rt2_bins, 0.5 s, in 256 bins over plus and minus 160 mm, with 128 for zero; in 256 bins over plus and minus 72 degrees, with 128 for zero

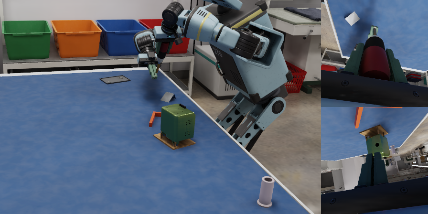R 524 132 170, 2 83 -55, -100 2 0, 2. L 524 228 317, -1 -50 -87, 100 -2 0, 37. Base. Camera 1170 1995 807, -32 -87 -37, -94 33 5

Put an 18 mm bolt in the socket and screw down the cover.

0 128 133 137 128 128 128 248 128 128 128 128 128 128 255 128 128 128
